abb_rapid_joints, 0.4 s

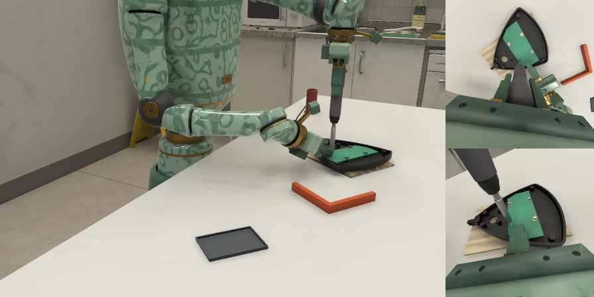R joints 10 9 -18 90 74 -58 135, 474 -37 36, 44 75 -49, 86 -51 0, 0. L joints 77 10 -76 85 111 -120 125, 473 3 196, 0 -1 -100, 22 -98 1, 34. Torso joints 351. Base. Camera 777 -1150 455, -46 82 -34, 87 49 0
T_ROB_R: MoveAbsJ [9.7,8.6,-18.5,90.1,73.7,-57.8,135.2], vmax, fine, tool0;
T_ROB_R: g_MoveTo 0.0;
T_ROB_L: MoveAbsJ [77.0,10.1,-76.5,85.4,111.5,-120.5,125.5], vmax, fine, tool0;
T_ROB_L: g_MoveTo 34.2;
Set_torso [351.0];
Set_base [0.0,0.0,0.0];

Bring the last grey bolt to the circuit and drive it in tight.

T_ROB_R: MoveAbsJ [9.7,8.5,-18.6,89.7,73.3,-57.9,135.3], vmax, fine, tool0;
T_ROB_L: MoveAbsJ [76.0,9.9,-75.5,85.2,110.8,-121.5,125.6], vmax, fine, tool0;
T_ROB_L: g_MoveTo 23.9;
